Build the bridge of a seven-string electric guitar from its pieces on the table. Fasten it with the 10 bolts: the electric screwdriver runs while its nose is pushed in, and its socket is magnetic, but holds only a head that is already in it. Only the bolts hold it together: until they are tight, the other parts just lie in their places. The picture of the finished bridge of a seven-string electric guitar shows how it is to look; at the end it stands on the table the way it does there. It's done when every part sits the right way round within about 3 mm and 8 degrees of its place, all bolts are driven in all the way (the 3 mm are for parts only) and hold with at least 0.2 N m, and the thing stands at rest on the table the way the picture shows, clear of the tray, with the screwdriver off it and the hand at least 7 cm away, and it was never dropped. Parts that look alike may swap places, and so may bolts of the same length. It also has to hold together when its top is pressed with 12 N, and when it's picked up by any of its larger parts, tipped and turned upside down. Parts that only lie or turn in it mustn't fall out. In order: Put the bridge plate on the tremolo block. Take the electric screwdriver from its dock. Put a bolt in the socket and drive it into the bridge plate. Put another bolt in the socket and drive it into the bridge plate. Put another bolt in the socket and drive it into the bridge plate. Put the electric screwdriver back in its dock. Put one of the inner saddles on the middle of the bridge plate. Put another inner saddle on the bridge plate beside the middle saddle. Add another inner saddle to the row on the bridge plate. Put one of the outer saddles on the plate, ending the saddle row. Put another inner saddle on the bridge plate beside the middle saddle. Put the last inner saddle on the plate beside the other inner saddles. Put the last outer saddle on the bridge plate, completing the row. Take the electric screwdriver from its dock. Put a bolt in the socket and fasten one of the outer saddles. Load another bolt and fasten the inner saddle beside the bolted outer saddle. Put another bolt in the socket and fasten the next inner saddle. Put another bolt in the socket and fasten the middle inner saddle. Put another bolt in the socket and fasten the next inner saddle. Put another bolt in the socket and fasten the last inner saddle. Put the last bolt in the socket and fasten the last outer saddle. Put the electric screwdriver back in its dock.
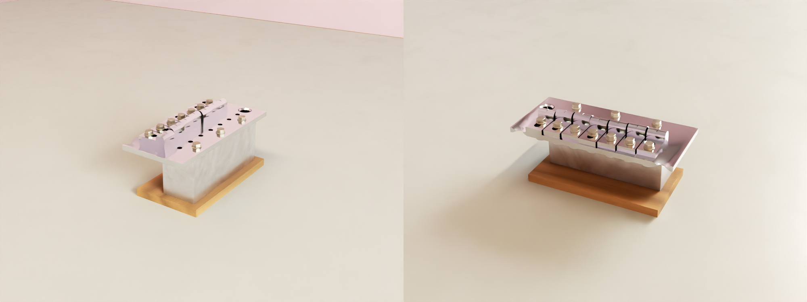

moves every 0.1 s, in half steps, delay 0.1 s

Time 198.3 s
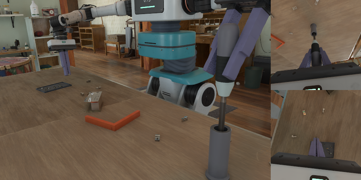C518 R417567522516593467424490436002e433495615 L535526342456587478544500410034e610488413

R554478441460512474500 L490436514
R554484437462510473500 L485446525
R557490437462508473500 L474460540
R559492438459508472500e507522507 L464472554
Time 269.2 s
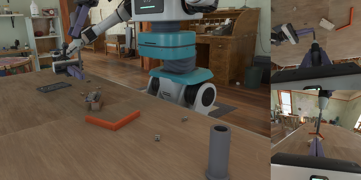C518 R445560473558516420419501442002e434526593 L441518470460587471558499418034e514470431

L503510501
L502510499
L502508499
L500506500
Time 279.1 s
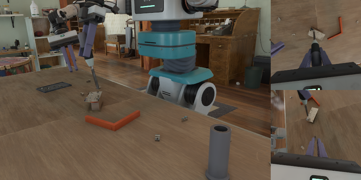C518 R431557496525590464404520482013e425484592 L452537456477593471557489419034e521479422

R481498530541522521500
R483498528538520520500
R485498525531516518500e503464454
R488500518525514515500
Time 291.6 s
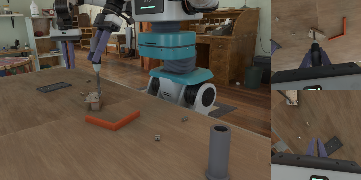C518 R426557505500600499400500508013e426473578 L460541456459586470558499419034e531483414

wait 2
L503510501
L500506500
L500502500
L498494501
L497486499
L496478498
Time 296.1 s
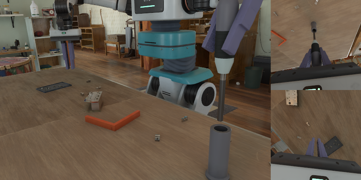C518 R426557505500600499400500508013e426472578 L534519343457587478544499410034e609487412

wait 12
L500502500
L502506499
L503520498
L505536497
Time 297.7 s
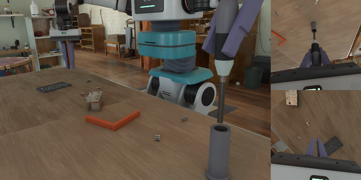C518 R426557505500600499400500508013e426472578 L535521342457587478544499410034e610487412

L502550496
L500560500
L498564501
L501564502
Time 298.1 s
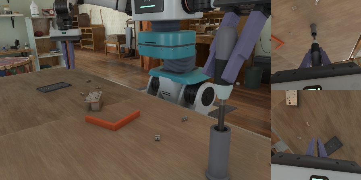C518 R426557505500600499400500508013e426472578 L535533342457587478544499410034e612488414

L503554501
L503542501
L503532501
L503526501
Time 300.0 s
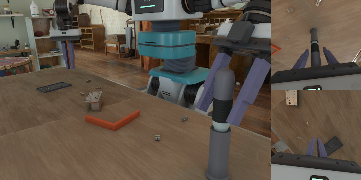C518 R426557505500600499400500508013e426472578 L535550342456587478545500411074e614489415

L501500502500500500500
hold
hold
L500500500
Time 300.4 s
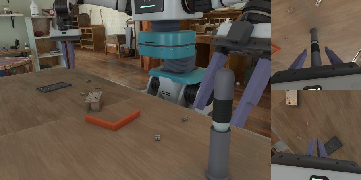C518 R426557505500600499400500508013e426472578 L535550342456587478545499411081e614489415

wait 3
L501496502
L507490503
L513478505
L519464511
L522450514
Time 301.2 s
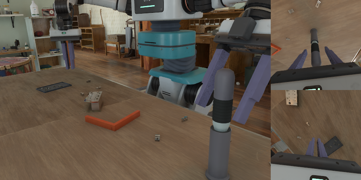C518 R426557505500600499400500508013e426472578 L537546343456587478545499411081e616488416

L527440515
L531434518
L531430518
L534432518
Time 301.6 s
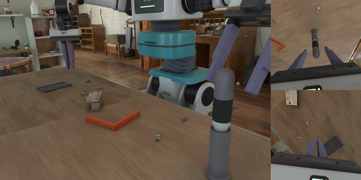C518 R426557505500600499400500508013e426472578 L544533347456587477545499411081e621486420

L533434516
L530440516e507504507
L525450512
L520462508
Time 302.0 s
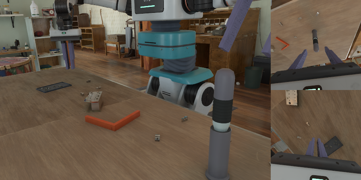C518 R426557505500600499400500508013e426473578 L551519350456587477545499411081e623487422

L515474504
L508486502
hold
hold
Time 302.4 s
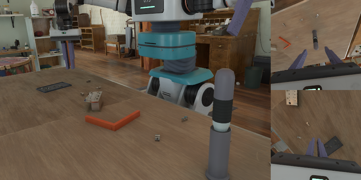C518 R426557505500600499400500508013e426473578 L553514351456587478545499411081e623486422

hold
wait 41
L503500501502500499490
L510502500503496498500
L517510500506492498480
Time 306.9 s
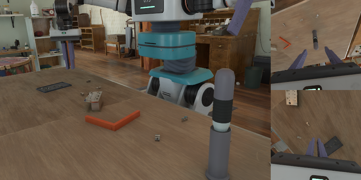C518 R426557505500600499400500508013e426473578 L553514351457587478545500410081e623486422

L524522503509486496500
L528536503513480494471
L529552500516476492500
L526568499519472489490
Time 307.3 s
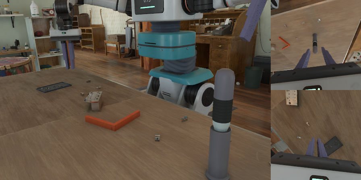C518 R426557505500600499400500508013e426473578 L558519352462590480554504416052e624486423

L522582500521468488500
L517590500520466487494
L516596499518464488500
L515596497517464486500
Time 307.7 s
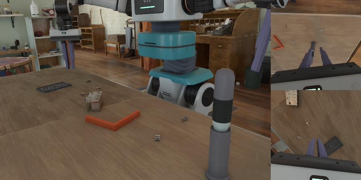C518 R426557505500600499400500508013e426473578 L564538351475596487575510435036e622486421

L516592499516464484500
L516590499514466485500
L522590497513466487500
L525588498512468485500
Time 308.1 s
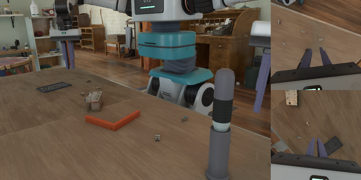C518 R426557505500600499400500508013e426473578 L567559351489599494591508458036e617488417

L522580497510470486500
L518568498507476488500
L517554500504484492500
L513538501502490496500e487502492
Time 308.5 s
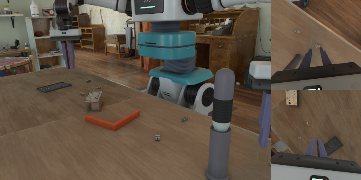C518 R426557505500600499400500508013e426473578 L572576350499600500598501478036e611492413

L506522501501494497500
L500510500
L500504500
hold
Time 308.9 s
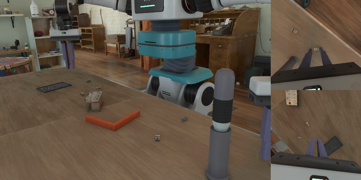C518 R426557505500600499400500508013e426472578 L573580351501600501598500482036e610492413

hold
hold
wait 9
L500502500
L500508500
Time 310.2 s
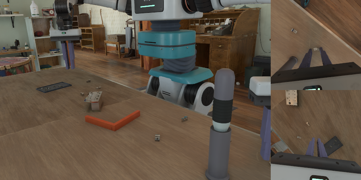C518 R426557505500600499400500508013e426472578 L573580351500600501598500482036e610492413

L501516502
L501520502
L502520499
L502514499
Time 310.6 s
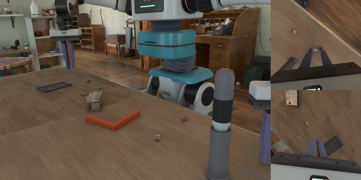C518 R426557505500600499400500508013e426472578 L573584351500600501598500482036e609492412

L500508500
hold
hold
L500502500500500500464
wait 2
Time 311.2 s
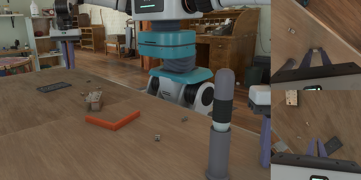C518 R426557505500600499400500508013e426472578 L574585351501600501598499482036e609493412

hold
hold
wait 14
L498500501
L497496502
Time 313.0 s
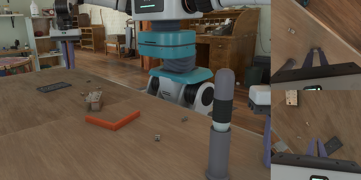C518 R426557505500600499400500508013e426472578 L574585351501600501598499482023e609493412

L496486508
L496472515500498500500
L490460524
L479448536
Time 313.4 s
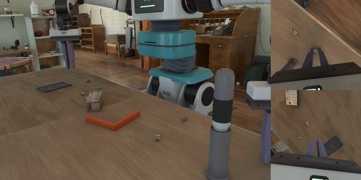C518 R426557505500600499400500508013e426472578 L573581353501600500598499483023e612490414

L470442549502498499500
L461442560503496501500
L454452567503496501500
L447466572
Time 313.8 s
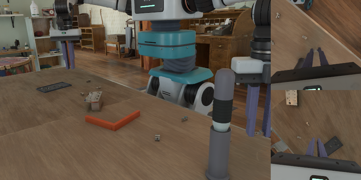C518 R426557505500600499400500508013e426472578 L567570363501600500599499484023e617487417

L442476575503498501500
L436486580501496502500
L430494581501496502500
L431498583
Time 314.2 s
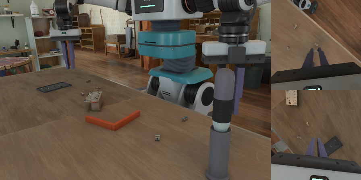C518 R426557505500600499400500508013e426472578 L554564379501600500599499487023e618486418

L431500580502498499500
L426502577502496499500
L422502574503496501500
L421500573501496502500
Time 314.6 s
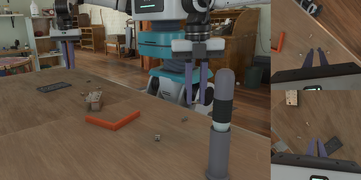C518 R426557505500600499400500508013e426472578 L536564399501600501599499489023e608492412

L420498571e431526469
L421498573500498500500
L422498570500496500500
L418498565501496502500
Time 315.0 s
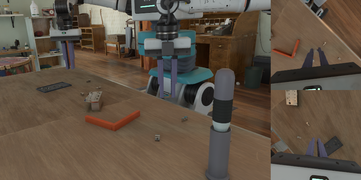C518 R426557505500600499400500508013e426472578 L521564413501600500600499491023e596496407

L413496561
L410496556501498502500
L409500552500496500500e395516501
L411502551
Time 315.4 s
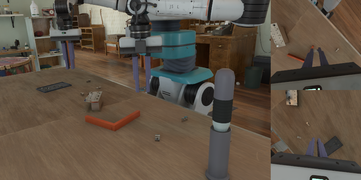C518 R426557505500600499400500508013e425472578 L500563428501600501600499494023e567503404

L411502551499498503500
L407498548499496503500
L404496548
L402502547501498502500
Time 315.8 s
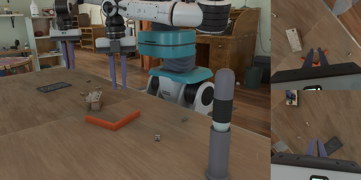C518 R426557505500600499400500508013e425472578 L482563437501600501600499496023e550506407

L407510544501496502500e412498541
L418516536
L433520526499498503500
L449524518
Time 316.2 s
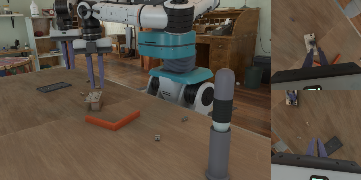C518 R426557505500600499400500508013e426472578 L462565447502600501600498499023e530506417

L466524511
L485518506
L495510503
L498504501
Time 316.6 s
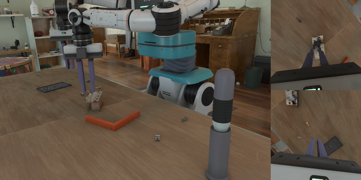C518 R426557505500600499400500508013e426472578 L455569450501600501600499499023e524507422

hold
hold
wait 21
L498502501
L498506501497500499500
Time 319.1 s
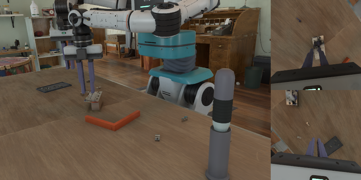C518 R426557505500600499400500508013e426472578 L454570450501600501600499499023e524508422

L501510502
L504514502497502499500
L504514502
L501512502
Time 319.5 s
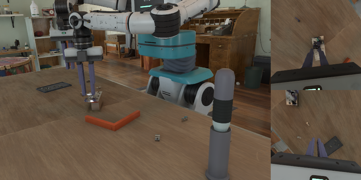C518 R426557505500600499400500508013e426472578 L455573451501600499600499498023e523509422

L500508500
L500506500
L502506499
L502508499
hold
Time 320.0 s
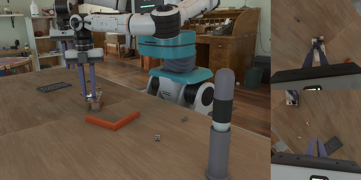C518 R426557505500600499400500508013e426472578 L455574451501600499600499498023e524509422

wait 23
L500506500
L500504500
L502502499
hold
L502502499501498502500
L501502502
L501504502
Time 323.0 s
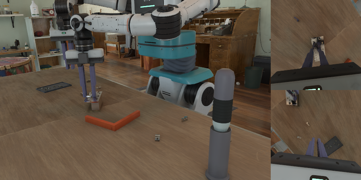C518 R426557505500600499400500508013e426472578 L455574451500600499600500499023e524510422

L500506500
hold
hold
hold
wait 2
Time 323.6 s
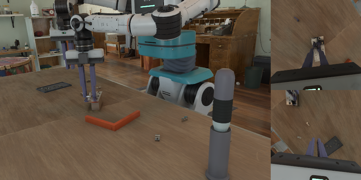C518 R426557505500600499400500508013e426472578 L455574451500600500600500499023e524510422

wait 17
L500506500500500500515
L500504500500500500506
L500502500
hold
hold
hold
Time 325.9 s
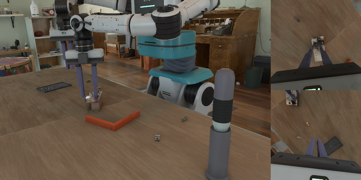C518 R426557505500600499400500508013e426472578 L455574451501600500600499499034e524510422

L497502499498500501500
L499500498
L500494500
L500486500
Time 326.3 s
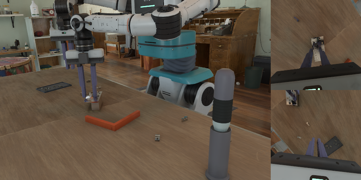C518 R426557505500600499400500508013e426472578 L455574451500600499600500499029e524510422

L501478502
L501476502
L500480500
L500488500
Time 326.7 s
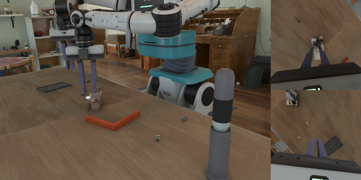C518 R426557505500600499400500508013e426472578 L455569451500600499600500499029e524508422

hold
hold
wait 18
R500500500502502499512
R506504494503506498500 L500496500
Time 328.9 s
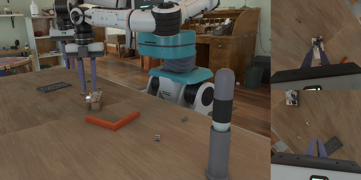C518 R426557505500600499400500508013e426472578 L455568451500600499600500499029e524508422

R510508486507510496521 L502492499
R515514475512520492500 L506486494
R521522464518530490512 L509482489
R530536455524540489500 L520478479
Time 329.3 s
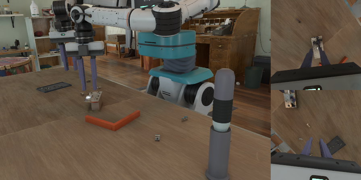C518 R428559501505600506402504520035e426474566 L456566450500600499600500499029e525506420

R536546454528548488500 L529476468e531484474
R533554456531548489500 L539480454
R527556462528542491500 L547484444502500499500
R521552471522534493500 L553488435
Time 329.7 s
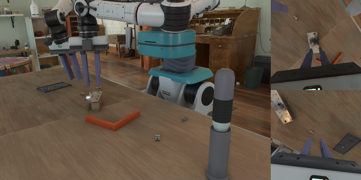C518 R435570490520595524415504553035e432485543 L463561442500600499600500499029e534504414

R513542479517524496500 L557490430
R507530488509514499500 L561494430
R506520494503506501500 L564494430
L567494428502500499500e577486474
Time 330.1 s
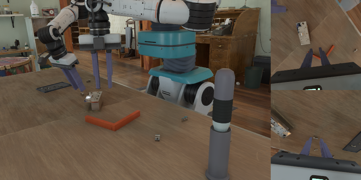C518 R438577487527591531425500566035e437492535 L474560428500600500600500499029e546503408

L569496424
L566496426
L560494435
L549496448
